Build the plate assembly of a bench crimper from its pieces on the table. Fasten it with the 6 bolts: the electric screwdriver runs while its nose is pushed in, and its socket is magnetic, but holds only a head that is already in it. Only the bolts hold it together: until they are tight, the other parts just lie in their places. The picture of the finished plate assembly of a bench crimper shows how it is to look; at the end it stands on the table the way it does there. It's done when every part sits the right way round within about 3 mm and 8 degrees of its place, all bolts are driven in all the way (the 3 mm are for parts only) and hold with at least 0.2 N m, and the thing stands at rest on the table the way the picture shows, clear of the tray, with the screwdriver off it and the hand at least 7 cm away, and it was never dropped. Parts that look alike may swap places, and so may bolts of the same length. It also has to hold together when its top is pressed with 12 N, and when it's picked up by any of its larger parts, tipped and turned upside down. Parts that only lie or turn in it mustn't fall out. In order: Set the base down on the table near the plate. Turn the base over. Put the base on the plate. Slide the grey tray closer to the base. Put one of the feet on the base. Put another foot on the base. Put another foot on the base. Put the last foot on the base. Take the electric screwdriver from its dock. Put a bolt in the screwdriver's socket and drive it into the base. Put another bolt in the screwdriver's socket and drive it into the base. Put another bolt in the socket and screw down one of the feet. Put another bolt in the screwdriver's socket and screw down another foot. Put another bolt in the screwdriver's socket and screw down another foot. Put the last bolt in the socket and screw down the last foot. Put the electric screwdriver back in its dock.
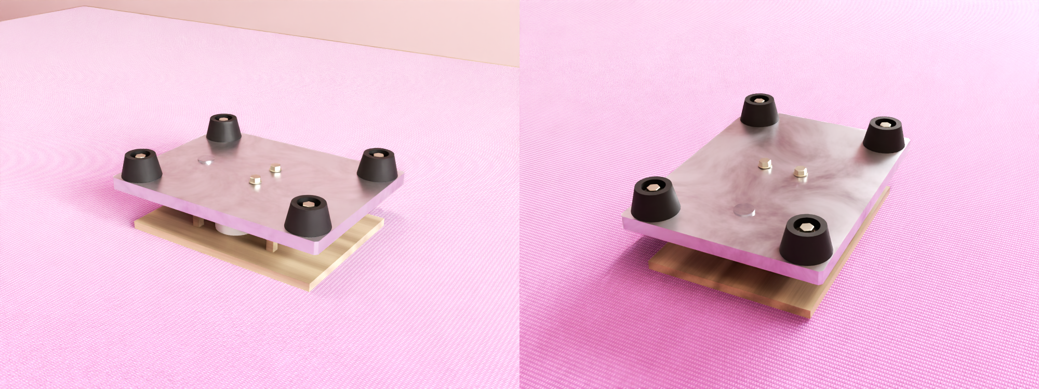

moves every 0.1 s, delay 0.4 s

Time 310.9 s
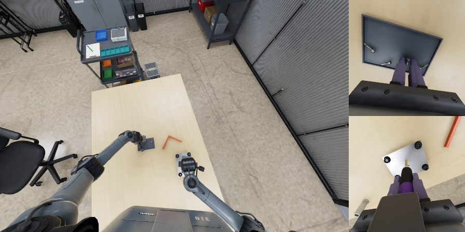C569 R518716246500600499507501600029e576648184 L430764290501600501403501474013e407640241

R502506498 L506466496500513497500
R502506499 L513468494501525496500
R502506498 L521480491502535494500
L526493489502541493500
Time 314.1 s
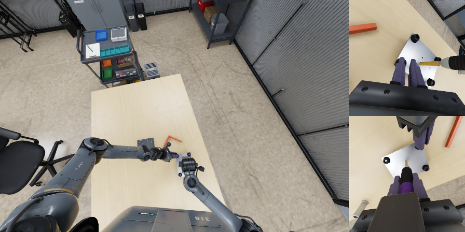C569 R518718246500600500507500600029e573647182 L507742261570572499539461417013e412630261

R501506499 L506499498508507498500
hold
R501506498 L499500499500500500500
hold
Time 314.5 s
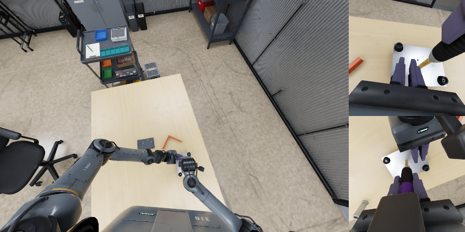C569 R518718245500600500507500600029e573647182 L516741257576565500503496400013e418633260

L500500500
hold
hold
hold
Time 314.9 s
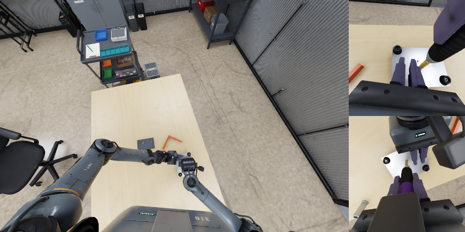C569 R518719246500600500507500600029e573647182 L517741257577564500499501400013e420634260

hold
hold
hold
hold
